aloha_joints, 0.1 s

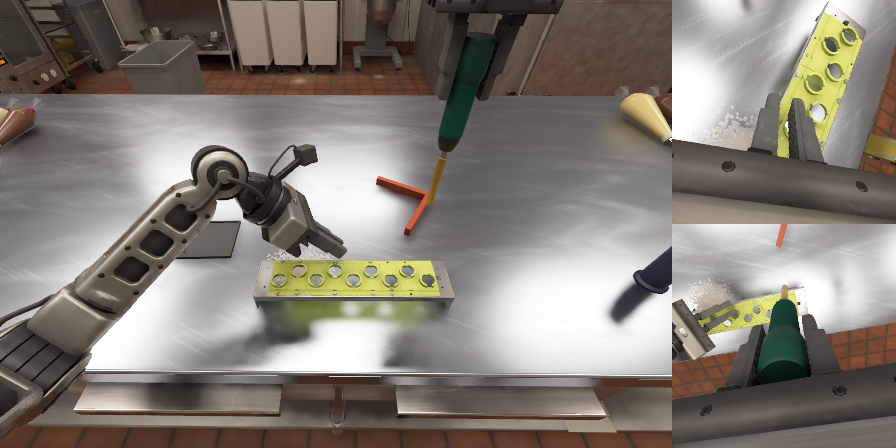R joints 116 31 -91 82 -69 104 -126, 471 -145 313, 2 1 -100, 0 -100 -1, 34. L joints 38 23 -39 103 -109 82 -19, 435 1 77, 4 -69 -72, -95 -26 19, 10. Torso joints 325. Base. Head 0 45. Camera 122 0 441, 71 0 -71, 0 -100 0
[0.670, 0.401, -0.672, 1.805, -1.899, 1.424, -0.334, 0.09, 2.031, 0.538, -1.585, 1.424, -1.210, 1.824, -2.207, 0.31, 0.325, 0.000, 0.000, 0.000, 0.002, 0.784]

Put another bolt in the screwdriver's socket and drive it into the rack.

[0.709, 0.483, -0.652, 1.795, -1.887, 1.543, -0.136, 0.09, 2.037, 0.520, -1.585, 1.353, -1.225, 1.846, -2.261, 0.22, 0.325, 0.000, 0.000, 0.000, 0.001, 0.783]
